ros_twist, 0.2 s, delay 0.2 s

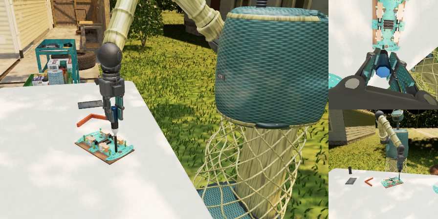R 681 46 188, -1 2 -100, -94 -35 0, 26. Base. Camera 777 937 599, -29 -87 -40, -95 31 3

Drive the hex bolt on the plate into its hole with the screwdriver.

twist: {linear: {x: -0.001, y: -0.002, z: -0.002}, angular: {x: 0.00, y: 0.00, z: 0.00}}
gripper: {position: 0.000}
cmd_vel: {linear: {x: 0.000, y: 0.000}, angular: {z: 0.00}}
